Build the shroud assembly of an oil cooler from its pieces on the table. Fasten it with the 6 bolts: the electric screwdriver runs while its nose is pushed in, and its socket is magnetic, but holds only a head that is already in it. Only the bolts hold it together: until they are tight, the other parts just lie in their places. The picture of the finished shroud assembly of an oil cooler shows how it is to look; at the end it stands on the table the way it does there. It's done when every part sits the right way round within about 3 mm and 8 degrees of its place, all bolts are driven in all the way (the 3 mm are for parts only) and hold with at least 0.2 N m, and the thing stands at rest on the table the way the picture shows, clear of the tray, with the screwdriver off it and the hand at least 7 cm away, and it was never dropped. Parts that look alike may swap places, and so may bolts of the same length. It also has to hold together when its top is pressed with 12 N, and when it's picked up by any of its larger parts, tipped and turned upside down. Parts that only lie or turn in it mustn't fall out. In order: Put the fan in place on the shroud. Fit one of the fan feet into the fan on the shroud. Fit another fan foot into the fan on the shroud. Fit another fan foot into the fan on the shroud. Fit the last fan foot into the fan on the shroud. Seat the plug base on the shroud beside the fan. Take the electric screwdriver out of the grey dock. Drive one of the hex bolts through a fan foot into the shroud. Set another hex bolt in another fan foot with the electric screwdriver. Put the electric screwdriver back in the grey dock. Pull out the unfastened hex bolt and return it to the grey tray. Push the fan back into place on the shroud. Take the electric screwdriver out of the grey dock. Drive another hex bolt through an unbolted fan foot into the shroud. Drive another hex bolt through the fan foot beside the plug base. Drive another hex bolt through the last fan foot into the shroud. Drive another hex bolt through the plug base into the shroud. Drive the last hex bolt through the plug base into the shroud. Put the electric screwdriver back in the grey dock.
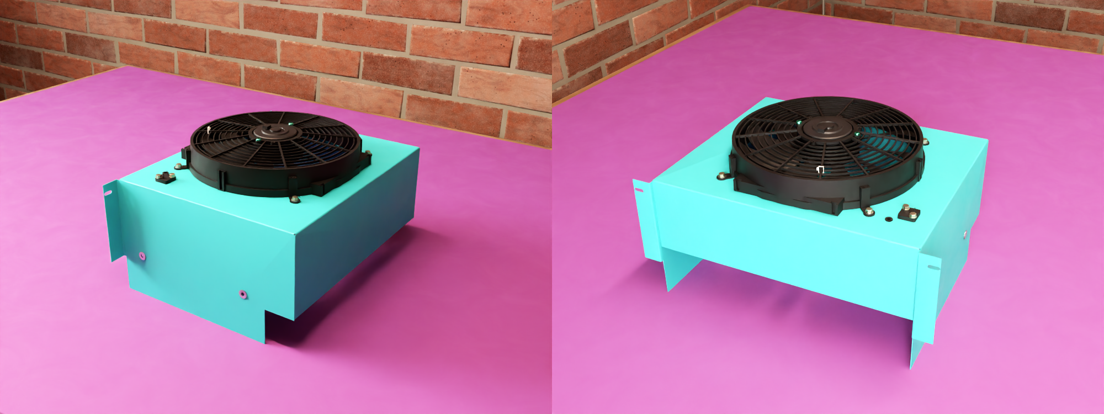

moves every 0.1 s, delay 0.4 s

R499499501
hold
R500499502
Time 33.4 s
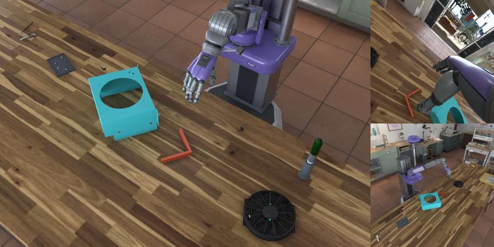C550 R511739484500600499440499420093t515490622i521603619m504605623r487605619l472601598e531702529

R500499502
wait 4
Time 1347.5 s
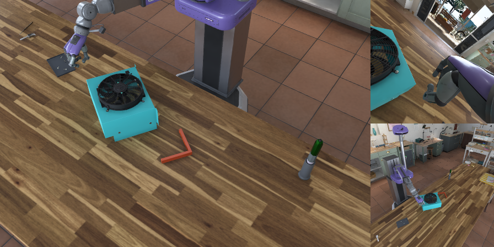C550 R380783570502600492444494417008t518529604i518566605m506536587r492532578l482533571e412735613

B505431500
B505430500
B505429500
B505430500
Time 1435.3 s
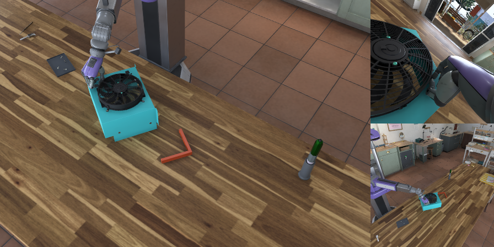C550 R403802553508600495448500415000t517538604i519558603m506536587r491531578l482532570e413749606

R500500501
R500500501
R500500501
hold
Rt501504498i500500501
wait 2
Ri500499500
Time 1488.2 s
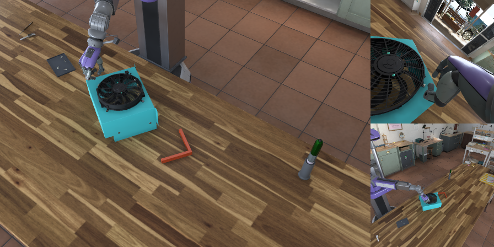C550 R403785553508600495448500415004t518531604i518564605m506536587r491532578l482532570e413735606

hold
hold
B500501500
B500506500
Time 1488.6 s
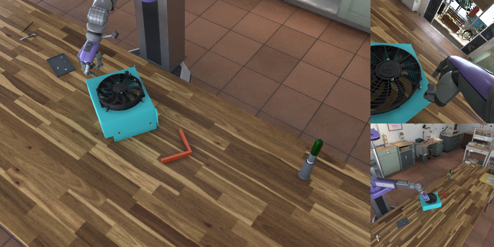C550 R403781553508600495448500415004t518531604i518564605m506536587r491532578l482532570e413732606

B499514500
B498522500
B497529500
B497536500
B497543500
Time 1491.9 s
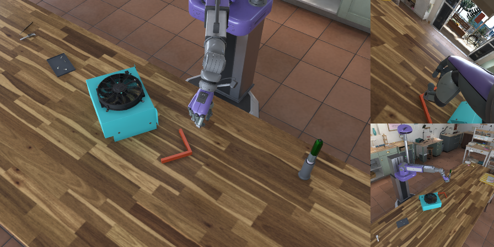C550 R514781483508600495448500415004t518531604i518564605m506536587r491532578l482532570e524732536

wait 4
Rt500499502i499503503m500501502
Rt500492509i498513511m499508514r499502509l500501502
Rt500478516i500526515m498525529r497515530l498506516
Rt499468515i500532510m496554533r496546542l493530533
Rt499471508i504522503m499554521r497560532l491553529
Rt498480502i504510499r498549513l493557512
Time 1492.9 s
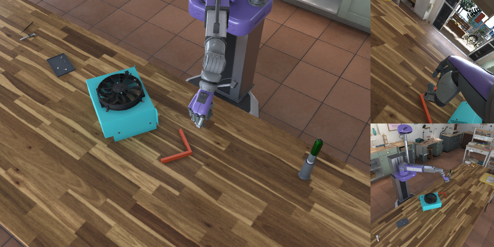C550 R514781483508600495448500415010t518529607i517568610m506538591r491532580l482532571e524732536

Ri503506499m501520500r501530499l495538497
Rt498496500m500510499r500516496l499518494
Rl500508496
Rr500504498
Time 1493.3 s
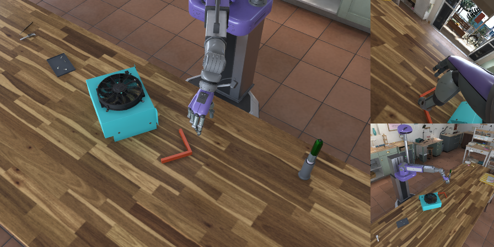C550 R514781483508600495448500415088t517494622i520599620m504595624r487589623l473582605e524732536

hold
hold
hold
hold
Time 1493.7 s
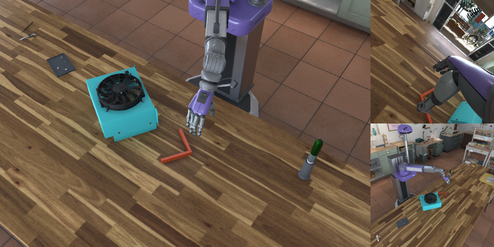C550 R514781483508600495448500415093t515490622i521603619m504605623r487605620l472601599e524732536

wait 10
R508497499499498502500
R520495497498496505500
R534493493497493508500
R543491491496491511500
R549491489496489512500
R550491489495489512500
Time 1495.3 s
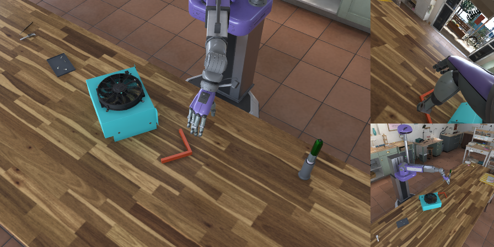C550 R518781482505600494450497413093t515490622i521603619m504605623r487605620l472601599e528732536

R551492488495488513500
R552492489495488513500
R552493490495488513500
R550493491495489512500
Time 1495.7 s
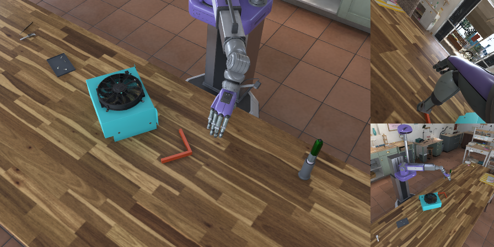C550 R536777477489599488465485408093t515490622i521603619m504605623r487605620l472601599e546732535

R550493490495489513500
R550494490495489513500
R551496490495488514500
R551496490495488514500
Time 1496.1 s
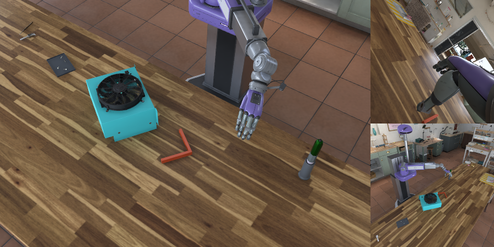C550 R557774471473594478485474405093t515490622i521603619m504605623r487605620l472601599e566734534

R549497492495489514500
R548499493495489514500
R548502493494489514500
R546504494495489514500
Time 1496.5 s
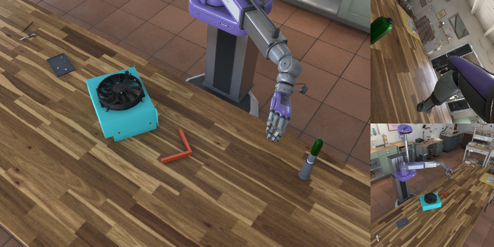C550 R579772466459585467507467406093t515490622i521603619m504605623r487605620l472601599e586737533

R542507496495489515500
R537510498496489515500
R533514499496489515500
R530518501497490515500
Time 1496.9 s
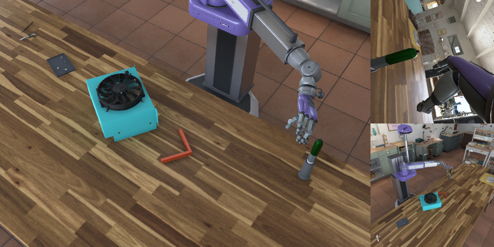C550 R598773462449572454528464411093t515490622i521603619m504605623r487605620l472601599e603743533

R525521504498491516500
R520524506499491516500
R516527507499492517500
R513529507499493517500
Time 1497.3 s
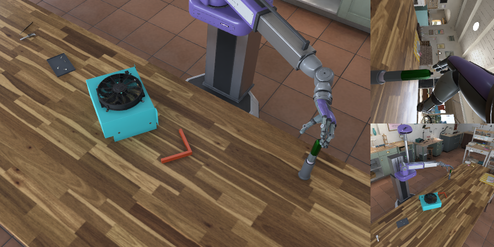C550 R613778461442557442549468419093t515490622i521603619m504605623r487605620l472601599e614753534

R510529508500494517500
R507528508500494517500
R504526507499494518500
R502523505498494518500
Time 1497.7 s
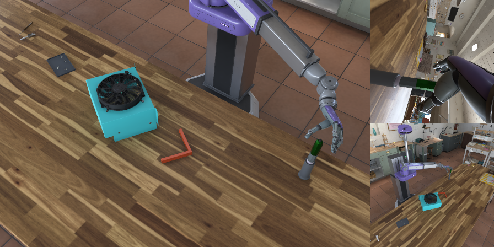C550 R621789463436541435564482426093t515490622i521603619m504605623r487605620l472601599e620766537

R499516502498495515500
R498510501499497512500
R498504500499498507500
hold
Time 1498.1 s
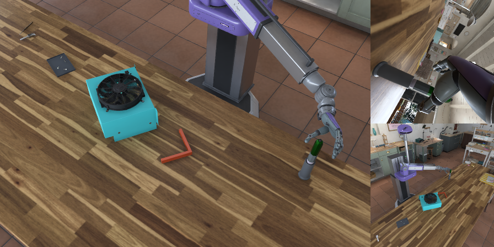C550 R623799465434523429573499432093t515490622i521603619m504605623r487605620l472601599e622778540

hold
hold
hold
hold
